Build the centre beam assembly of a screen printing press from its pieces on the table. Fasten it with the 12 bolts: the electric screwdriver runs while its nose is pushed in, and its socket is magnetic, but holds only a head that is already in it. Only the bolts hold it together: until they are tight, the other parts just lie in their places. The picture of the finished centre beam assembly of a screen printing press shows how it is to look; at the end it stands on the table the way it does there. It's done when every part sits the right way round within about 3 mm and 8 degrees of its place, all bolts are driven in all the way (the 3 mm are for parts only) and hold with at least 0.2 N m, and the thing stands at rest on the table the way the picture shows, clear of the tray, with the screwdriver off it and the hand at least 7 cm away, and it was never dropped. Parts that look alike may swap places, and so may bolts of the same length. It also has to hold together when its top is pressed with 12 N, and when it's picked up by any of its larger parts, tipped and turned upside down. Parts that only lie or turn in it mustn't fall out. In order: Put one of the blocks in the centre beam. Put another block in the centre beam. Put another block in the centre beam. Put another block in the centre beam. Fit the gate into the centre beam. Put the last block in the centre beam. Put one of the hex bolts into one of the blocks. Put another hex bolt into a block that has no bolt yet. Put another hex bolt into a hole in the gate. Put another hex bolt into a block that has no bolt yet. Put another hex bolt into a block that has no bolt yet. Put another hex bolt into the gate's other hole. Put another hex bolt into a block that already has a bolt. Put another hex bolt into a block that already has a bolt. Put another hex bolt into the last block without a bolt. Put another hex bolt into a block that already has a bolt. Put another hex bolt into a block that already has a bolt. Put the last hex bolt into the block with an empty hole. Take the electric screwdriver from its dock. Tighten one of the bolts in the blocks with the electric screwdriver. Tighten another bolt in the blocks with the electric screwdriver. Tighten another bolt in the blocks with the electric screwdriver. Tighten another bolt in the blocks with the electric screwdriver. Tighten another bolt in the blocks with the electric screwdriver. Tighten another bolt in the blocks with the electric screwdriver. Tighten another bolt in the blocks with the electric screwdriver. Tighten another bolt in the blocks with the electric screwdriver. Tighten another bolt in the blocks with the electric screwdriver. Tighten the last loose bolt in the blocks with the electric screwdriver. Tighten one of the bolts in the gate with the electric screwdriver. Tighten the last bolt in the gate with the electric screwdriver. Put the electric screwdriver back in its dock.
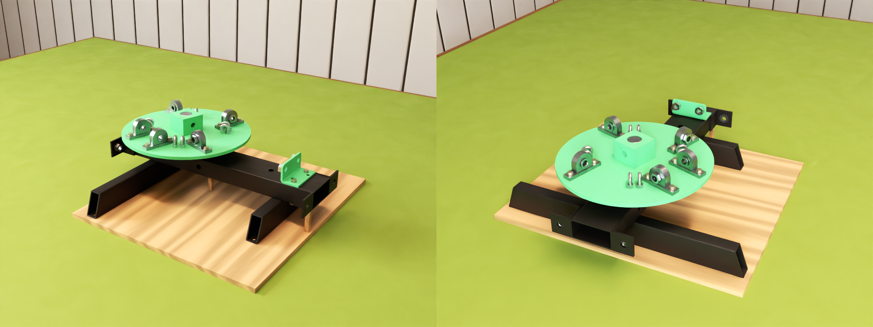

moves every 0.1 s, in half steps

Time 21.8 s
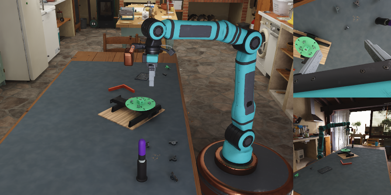C526 R509628562500600499495499400110

R502498502
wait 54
E496500
E476500
E446500
E417499
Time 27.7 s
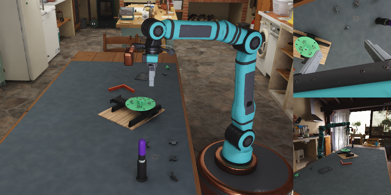C526 R509628562500600499495499400110

E403499
E410499
E438500
hold
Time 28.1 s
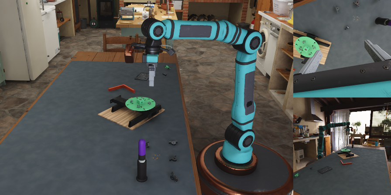C526 R509628562500600499495499400110

hold
hold
hold
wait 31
E506500
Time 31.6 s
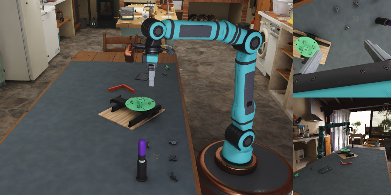C526 R509628562500600499495499400110

E526500
E557500
E591500
E619500
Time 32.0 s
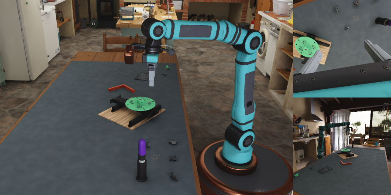C526 R509628562500600499495499400110

E637500
E641500
E631500
E607500
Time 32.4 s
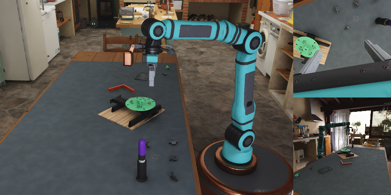C526 R509628562500600499495499400110

E573500
hold
hold
hold
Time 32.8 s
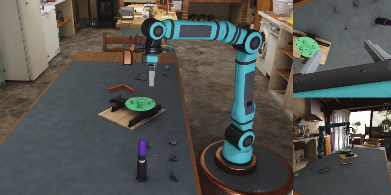C526 R509628562500600499495499400110

hold
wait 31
E497505
E486525
E468557
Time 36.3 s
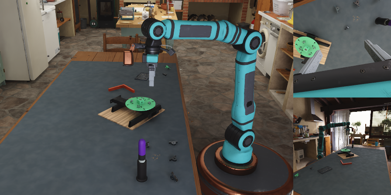C526 R509628562500600499495499400110

E450590
E438612
E435617
E443602
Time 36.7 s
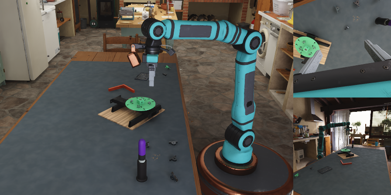C526 R509628562500600499495499400110

E460572
hold
hold
hold
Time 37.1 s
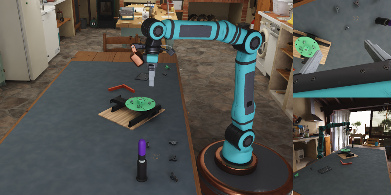C526 R509628562500600499495499400110

hold
hold
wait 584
R506498502500506504500
R512502501501512510500
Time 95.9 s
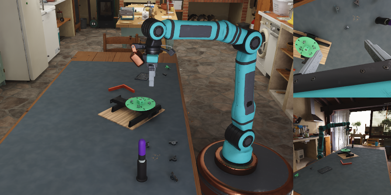C526 R509628562499600500494499400110

R522512501501524518500
R530524500502536526497
R536542498506546532500
R542556497508554537482
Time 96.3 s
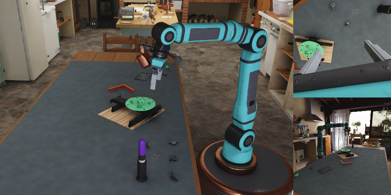C526 R514633561485599503474499404110

R547572497514560540500
R552584498518562543460
R553596497522562541500
R554604496524562537462
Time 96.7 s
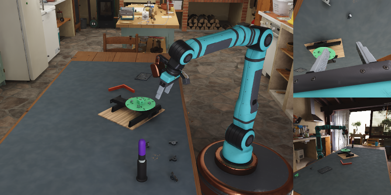C526 R522647561468592522442499418059

R552608495525560534500
R549610492526558530486
R547612492529554528500
R542612490531552523500
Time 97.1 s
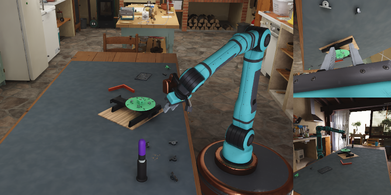C526 R530666559464581546419498441035

R539612492531550519500
R536614493530550516500
R534616497530548513500
R530616497529544510503
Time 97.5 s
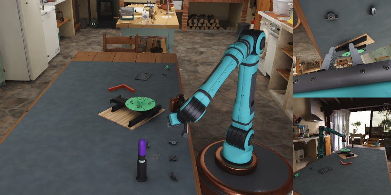C526 R535685558473568568406498465035

R526610500525538508500
R520600503520528504496
R514584508512518501500
R509566514506510501500
